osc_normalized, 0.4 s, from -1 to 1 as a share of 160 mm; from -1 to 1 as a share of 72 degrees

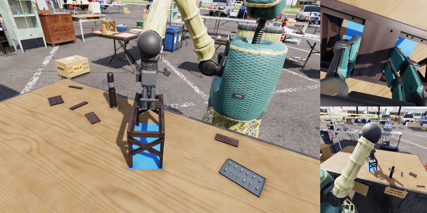R 683 -328 199, 0 0 -100, 88 47 0, 54. Base. Camera 1220 -12 564, -76 -37 -53, -46 88 5

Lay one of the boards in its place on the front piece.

[0.004, -0.002, 0.000, 0.001, 0.002, 0.000, -0.24, 0.000, 0.000, 0.000]
